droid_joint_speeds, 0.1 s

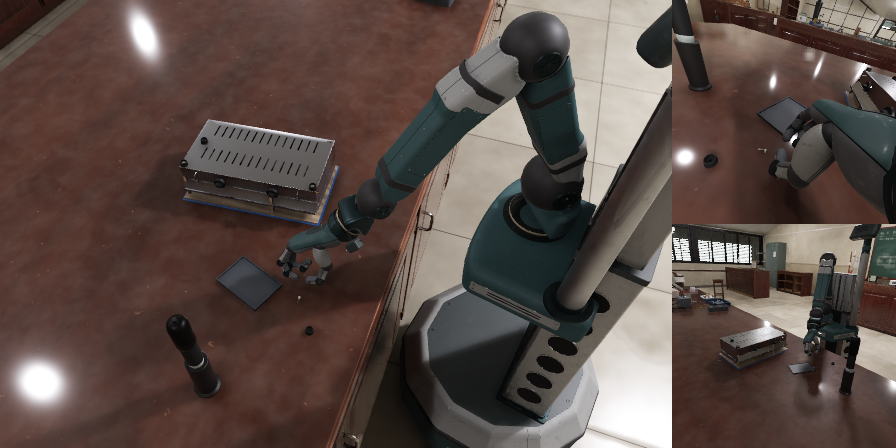R joints -45 16 131 -12 42, 397 383 25, -11 46 -88, 98 22 0, 6, tips 17 32 106, 18 62 108, 7 43 74. Torso joints 439. Base. Camera 13 847 944, 34 -53 -78, -84 -53 -1

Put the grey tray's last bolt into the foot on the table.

[-0.07, 0.17, -0.16, 0.07, -0.06, 0.94, 0.000, 0.000, 0.000, 0.000, 0.000, 0.000, 0.000, 0.000, 0.000, 0.000, 0.000, 0.000, 0.00]
